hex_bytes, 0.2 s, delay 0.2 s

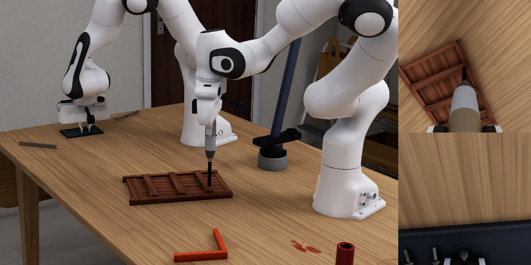R -435 758 2368, 0 100 0, -91 0 -42, 5. L 42 553 1758, 1 100 0, -19 0 -98, 32. Camera 774, 0 31 95, 100 -2 0

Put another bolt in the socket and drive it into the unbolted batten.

800800800800800800FC0800800800800800800FEB
